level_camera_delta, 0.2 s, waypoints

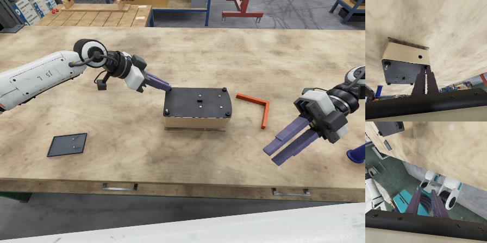R 231 387 171, -72 50 -47, 68 62 -39, 30. L -61 413 448, 62 71 33, -48 1 88, 6. Base. Head -5 55. Camera 1278, 0 82 58, 100 0 0

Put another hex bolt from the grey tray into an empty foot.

L500502500500500500494 B500500500
